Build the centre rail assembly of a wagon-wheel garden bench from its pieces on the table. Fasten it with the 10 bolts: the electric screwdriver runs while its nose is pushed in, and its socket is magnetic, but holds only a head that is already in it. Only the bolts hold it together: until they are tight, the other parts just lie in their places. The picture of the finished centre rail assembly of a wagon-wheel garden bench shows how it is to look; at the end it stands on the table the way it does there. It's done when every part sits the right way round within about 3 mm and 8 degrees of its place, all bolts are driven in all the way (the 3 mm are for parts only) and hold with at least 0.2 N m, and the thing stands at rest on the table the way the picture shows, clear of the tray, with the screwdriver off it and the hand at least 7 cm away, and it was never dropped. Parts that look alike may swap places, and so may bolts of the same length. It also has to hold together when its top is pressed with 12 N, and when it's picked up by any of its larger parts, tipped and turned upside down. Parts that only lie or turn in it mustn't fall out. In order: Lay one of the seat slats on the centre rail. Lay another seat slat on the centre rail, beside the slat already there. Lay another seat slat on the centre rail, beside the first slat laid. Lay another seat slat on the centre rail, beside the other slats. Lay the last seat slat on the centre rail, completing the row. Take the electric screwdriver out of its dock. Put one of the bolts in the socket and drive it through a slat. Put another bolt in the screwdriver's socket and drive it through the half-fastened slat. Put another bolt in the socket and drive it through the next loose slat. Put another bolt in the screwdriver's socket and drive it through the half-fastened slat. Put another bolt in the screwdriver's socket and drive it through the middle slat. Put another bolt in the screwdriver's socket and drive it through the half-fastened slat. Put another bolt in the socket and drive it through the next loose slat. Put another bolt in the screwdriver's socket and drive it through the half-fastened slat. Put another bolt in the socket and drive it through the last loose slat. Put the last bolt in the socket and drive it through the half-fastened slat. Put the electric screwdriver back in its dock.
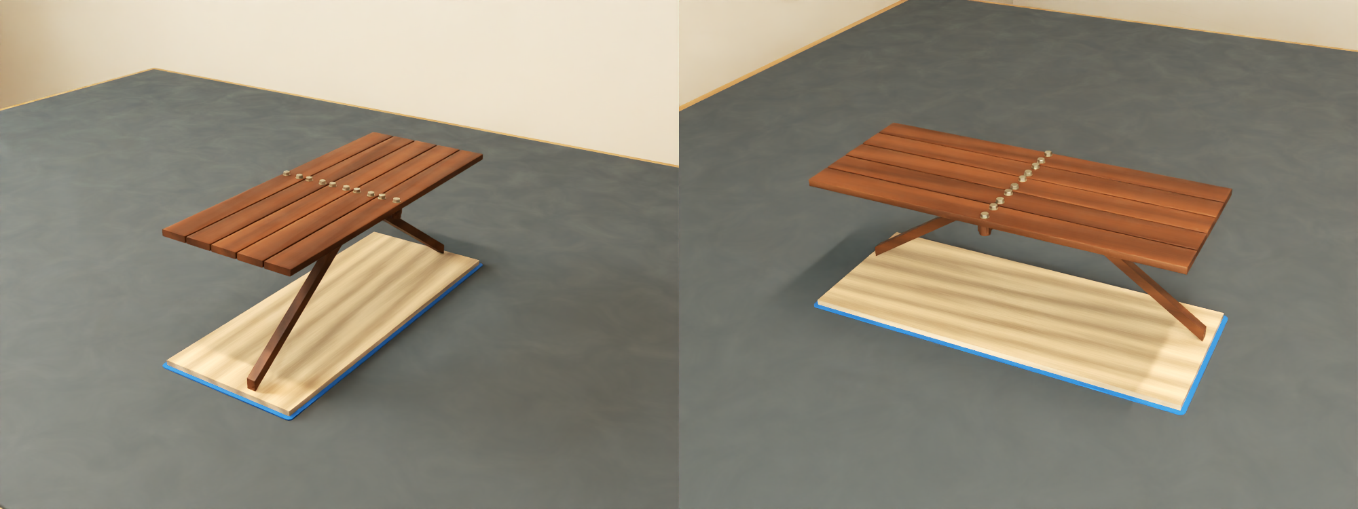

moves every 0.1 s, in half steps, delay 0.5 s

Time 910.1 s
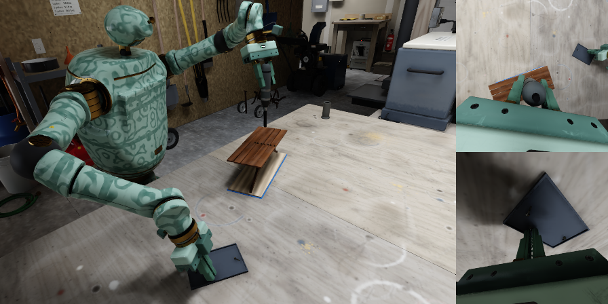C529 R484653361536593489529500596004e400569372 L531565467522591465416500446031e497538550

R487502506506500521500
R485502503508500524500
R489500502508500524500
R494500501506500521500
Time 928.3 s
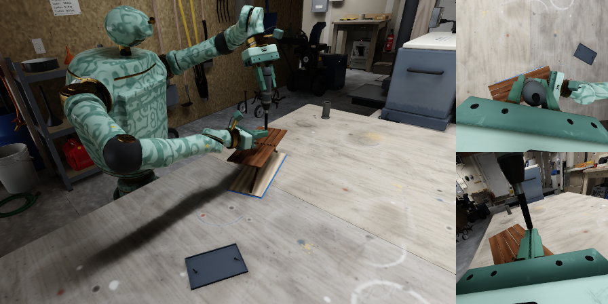C529 R531608470584517552553500415001e436579391 L532568467522591465416500446031e498540551

L495500495
L501500496
R500496500 L504500503
L499498506
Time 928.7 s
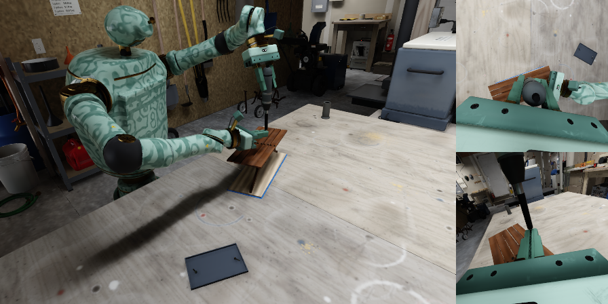C529 R531608470584517552553500415001e436579391 L532568467522591465416499446031e498540551

L493498505
L494498497
L501498494
hold
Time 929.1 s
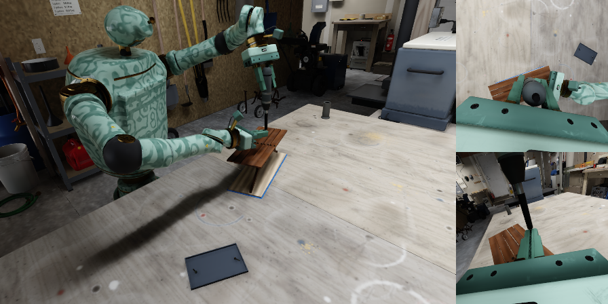C529 R531608469584517552553500415001e436579391 L532568467522591465416500446031e498540551

L498498502
L495498503
hold
hold
